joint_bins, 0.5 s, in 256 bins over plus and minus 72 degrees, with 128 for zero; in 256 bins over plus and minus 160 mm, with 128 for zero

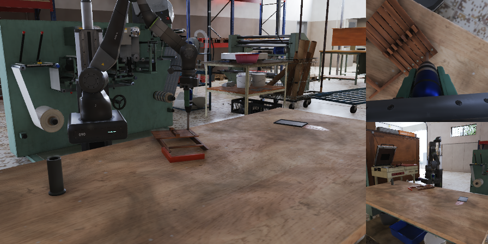R joints -76 33 98 -1 49 22, 231 401 152, 1 -1 -100, -81 59 -1, 36. Torso joints 439. Base. Camera 1676 -72 420, -93 29 -23, 30 95 -1

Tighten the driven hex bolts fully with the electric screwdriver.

133 117 145 138 102 115 61 128 128 128 128
